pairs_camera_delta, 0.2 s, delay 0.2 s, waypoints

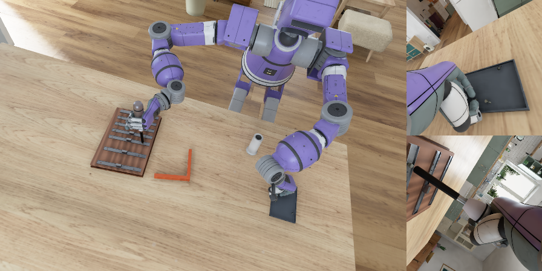R -281 -51 901, -99 7 -13, 13 84 -52, 0, tips 35 64 102, 20 37 68, 5 36 68, -9 33 62. L 281 226 996, -16 57 80, -97 3 -22, 1, tips 17 -35 106, 18 -58 108, 7 -43 74, -10 -40 66. Base. Camera 902, 13 -58 -81

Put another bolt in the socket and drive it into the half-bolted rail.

R: position x=+0 y=+0 z=+0 rotation rx=-0.1 ry=+0.6 rz=+0.2 thumb thumb_x=-2 thumb_y=+1 thumb_z=+0 index index_x=+2 index_y=+8 index_z=-12 middle middle_x=+0 middle_y=+7 middle_z=-9 ring ring_x=-1 ring_y=+9 ring_z=-8 | L: position x=-1 y=+3 z=+4 rotation rx=-0.2 ry=+0.6 rz=+0.5 grip=-1 thumb thumb_x=+0 thumb_y=+0 thumb_z=+0 index index_x=+0 index_y=+0 index_z=+0 middle middle_x=+0 middle_y=+0 middle_z=+0 ring ring_x=+0 ring_y=-1 ring_z=-1 | base forward=+0 left=+0 turn_left=+0.0
